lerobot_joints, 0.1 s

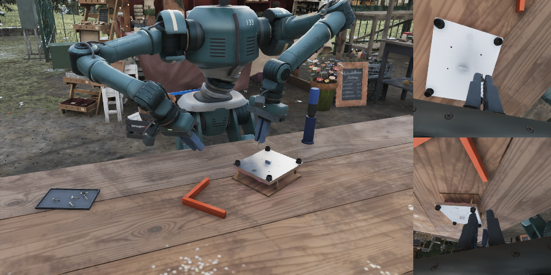R joints 74 68 -86 99 -60 67 79, 426 -242 135, -7 61 -79, -86 -44 -27, 16. L joints 107 7 -121 92 -66 53 9, 426 -37 129, -4 -16 -99, -90 -43 10, 6. Torso joints 374. Base. Camera 1269 -522 557, -86 31 -41, 34 94 0
{"right_j1.pos": 73.9, "right_j2.pos": 68.0, "right_j3.pos": -86.2, "right_j4.pos": 99.3, "right_j5.pos": -60.4, "right_j6.pos": 66.7, "right_j7.pos": 78.5, "right_grip.pos": 14, "left_j1.pos": 107.4, "left_j2.pos": 7.1, "left_j3.pos": -121.3, "left_j4.pos": 92.3, "left_j5.pos": -66.1, "left_j6.pos": 53.5, "left_j7.pos": 8.8, "left_grip.pos": 5, "t1.pos": 374.2, "forward.pos": 0.0, "left.pos": 0.0, "turn_left.pos": 0.0}

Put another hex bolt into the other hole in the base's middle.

{"right_j1.pos": 73.4, "right_j2.pos": 70.2, "right_j3.pos": -85.6, "right_j4.pos": 98.1, "right_j5.pos": -62.2, "right_j6.pos": 69.6, "right_j7.pos": 68.1, "right_grip.pos": 14, "left_j1.pos": 107.8, "left_j2.pos": 3.3, "left_j3.pos": -124.1, "left_j4.pos": 91.8, "left_j5.pos": -68.6, "left_j6.pos": 56.1, "left_j7.pos": 8.6, "left_grip.pos": 0, "t1.pos": 374.2, "forward.pos": 0.0, "left.pos": -0.1, "turn_left.pos": 0.0}
